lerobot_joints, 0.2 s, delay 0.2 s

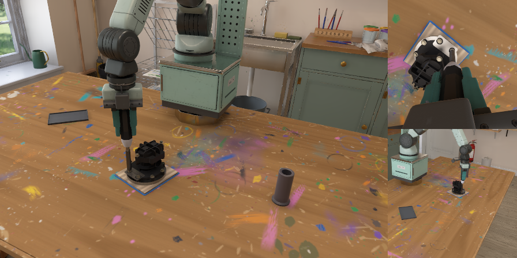R joints -13 42 -12 104 16 34 -44, 486 6 160, 2 2 -100, 57 -82 0, 30. Camera 1057 463 545, -80 -37 -47, -43 90 3
{"j1.pos": -12.9, "j2.pos": 42.1, "j3.pos": -12.1, "j4.pos": 104.3, "j5.pos": 16.0, "j6.pos": 34.1, "j7.pos": -44.0, "grip.pos": 32}

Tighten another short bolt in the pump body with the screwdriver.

{"j1.pos": -9.9, "j2.pos": 38.6, "j3.pos": -9.9, "j4.pos": 109.1, "j5.pos": 12.3, "j6.pos": 33.3, "j7.pos": -52.7, "grip.pos": 0}
